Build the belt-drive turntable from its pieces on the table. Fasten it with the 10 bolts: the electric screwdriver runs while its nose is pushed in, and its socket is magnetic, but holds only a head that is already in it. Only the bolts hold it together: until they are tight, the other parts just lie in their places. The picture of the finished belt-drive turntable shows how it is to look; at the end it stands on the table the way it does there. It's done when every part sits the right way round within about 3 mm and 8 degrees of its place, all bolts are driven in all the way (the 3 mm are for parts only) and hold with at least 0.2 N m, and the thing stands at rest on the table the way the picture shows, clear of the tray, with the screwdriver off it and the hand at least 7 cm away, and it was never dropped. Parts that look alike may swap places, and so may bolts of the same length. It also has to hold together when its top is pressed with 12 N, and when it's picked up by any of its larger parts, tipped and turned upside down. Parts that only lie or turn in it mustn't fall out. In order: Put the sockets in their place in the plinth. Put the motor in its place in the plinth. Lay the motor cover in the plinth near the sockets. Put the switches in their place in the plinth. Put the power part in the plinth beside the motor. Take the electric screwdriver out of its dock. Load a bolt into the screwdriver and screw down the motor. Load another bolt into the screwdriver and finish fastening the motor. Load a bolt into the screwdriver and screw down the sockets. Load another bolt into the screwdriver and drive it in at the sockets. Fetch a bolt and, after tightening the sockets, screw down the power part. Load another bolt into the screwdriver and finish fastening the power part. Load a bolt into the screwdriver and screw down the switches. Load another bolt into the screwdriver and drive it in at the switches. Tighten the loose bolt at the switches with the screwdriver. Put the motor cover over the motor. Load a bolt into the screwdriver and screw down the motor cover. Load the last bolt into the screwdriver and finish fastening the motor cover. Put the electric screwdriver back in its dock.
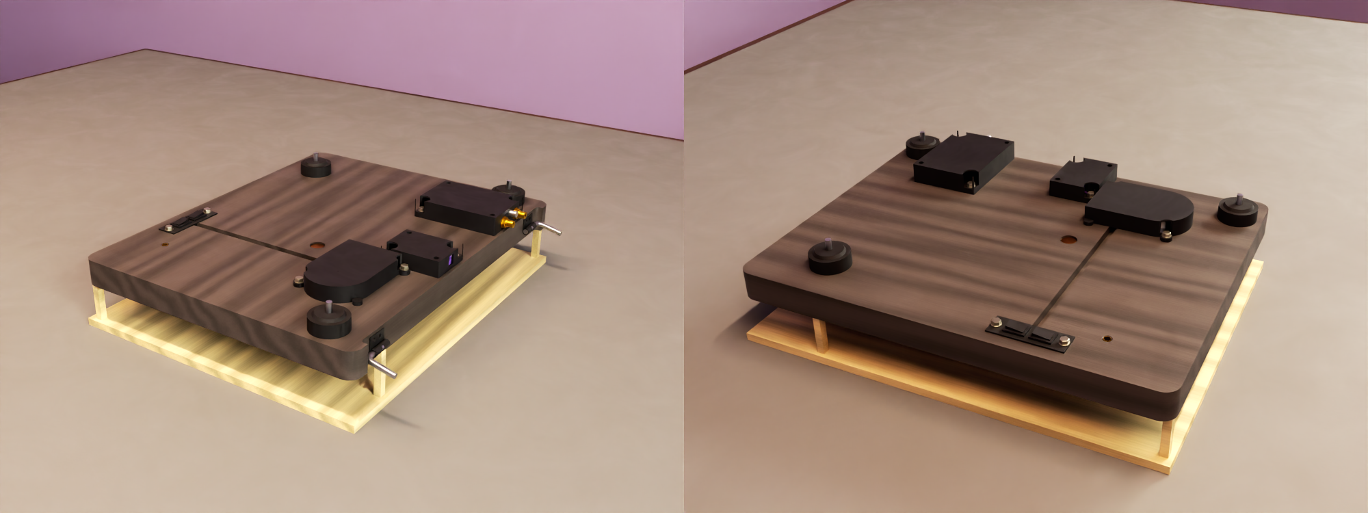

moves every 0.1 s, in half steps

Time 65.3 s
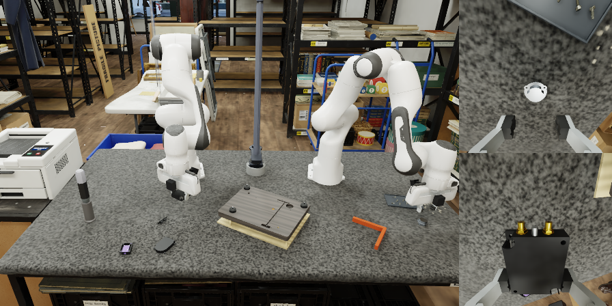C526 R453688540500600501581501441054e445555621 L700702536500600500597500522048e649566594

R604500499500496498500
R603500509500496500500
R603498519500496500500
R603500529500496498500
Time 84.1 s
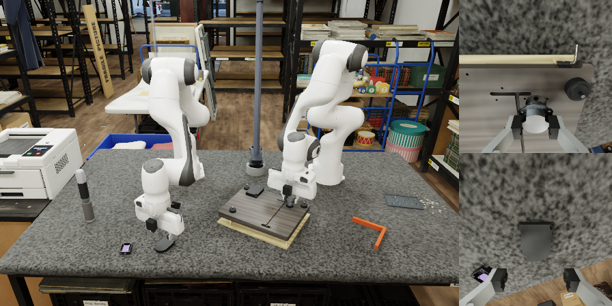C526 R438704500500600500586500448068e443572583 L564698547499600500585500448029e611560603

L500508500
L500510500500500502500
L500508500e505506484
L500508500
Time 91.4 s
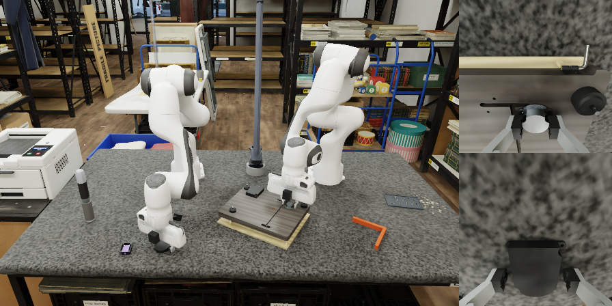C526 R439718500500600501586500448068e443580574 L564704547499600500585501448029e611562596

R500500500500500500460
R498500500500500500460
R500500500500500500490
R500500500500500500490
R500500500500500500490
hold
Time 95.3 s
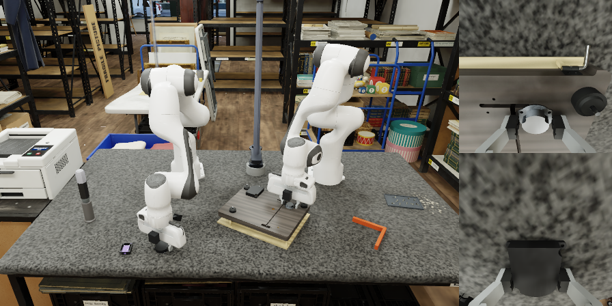C526 R439718500500600501586501448049e443580574 L564704547499600500585501448039e611562596

L500500500
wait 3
R500492500 L500490500
R498474500 L502470500
R500448498 L508446496
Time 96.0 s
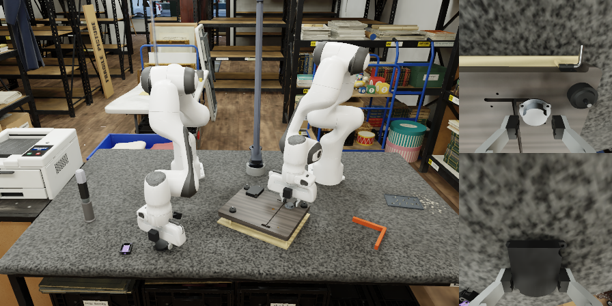C526 R438715500500600501586501448049e443579576 L564700547498600500585501448039e612561599

R502424498 L522424491
R512412503500494500500 L539416482
R527412513500482500500 L557426471
R545424522502472500500 L572440463
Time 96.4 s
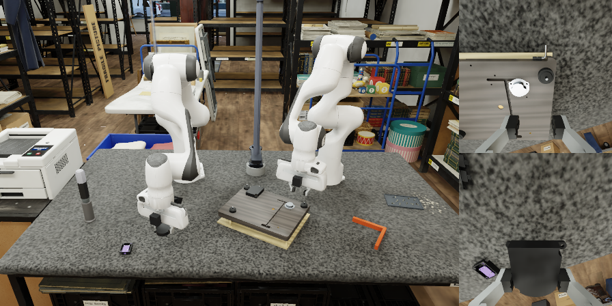C526 R441699501500600500589500453049e444569587 L571686543498600499585501448039e614556617

R560442531502466500500 L582450454
R568460537500464500500 L584456450
R572476541500462500500 L584462448
R570484541502462500500 L586464450
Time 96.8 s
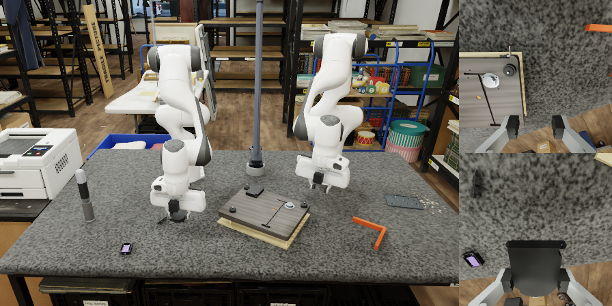C526 R456689510499600500598501481049e447563597 L591676532498600500585501447039e617555623

R568490539502462500500 L586466452
R568494535500462500500 L586468454500498498500
R570500537500462498500 L584474458
R574502537500462498500 L576478464
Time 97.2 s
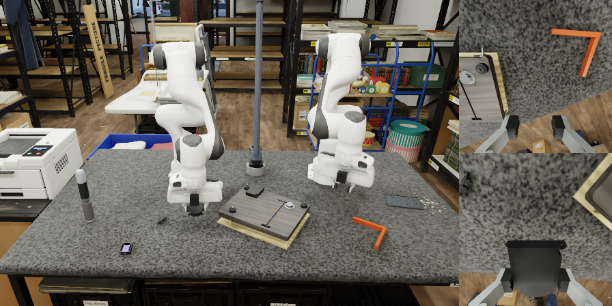C526 R471689518500600500600500510049e450561602 L609669523499600500585501448039e620554623

R572500533500462500500 L557484473500500498500
R572496531500462500500 L535488480
R572498535502462500500 L516496491
R574500537502462500500
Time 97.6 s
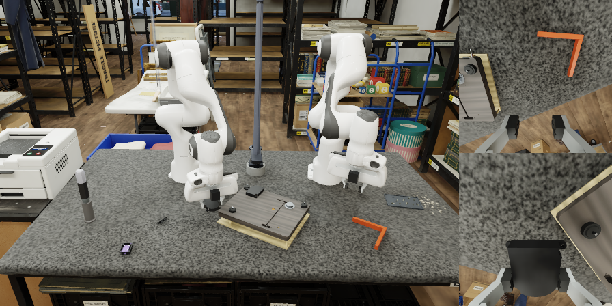C526 R486688525499600500593500537049e453560605 L615667520499600500585500448039e621554621

R578500534500462500500
R578500534500464498500
R576500536500464498500
R572502539500462500500
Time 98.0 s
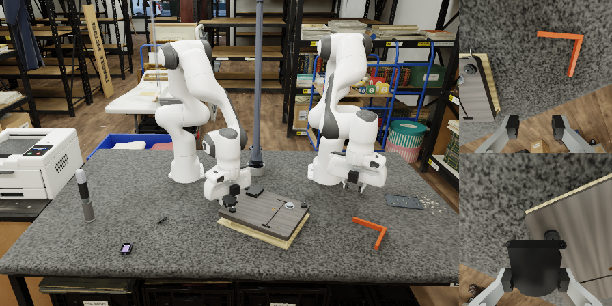C526 R502688532500600500579500561049e456560606 L615667520500600500585500448039e621554621

R572504539500462500500
R570506537500462500500
R572508539500462498500
R570516537500466498500
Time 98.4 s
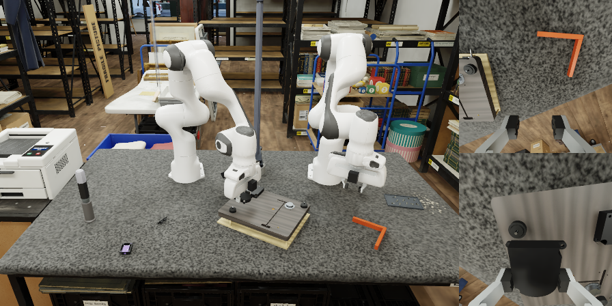C526 R515689539500600500562500579049e460560606 L615667520500600500585500448039e621554621

R562526531500478498500
R545536522500488500500
R525536511
R508530504
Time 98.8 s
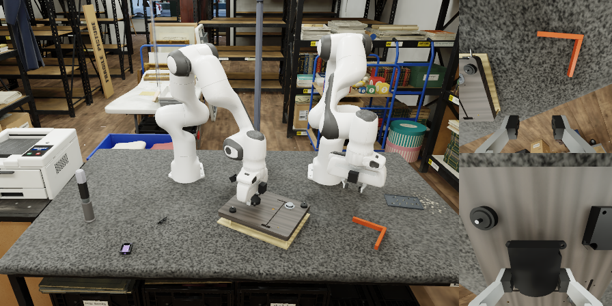C526 R525697544500600500552500585049e464564601 L615667520500600500585500448039e621554621

R500516500
hold
hold
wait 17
R500506500
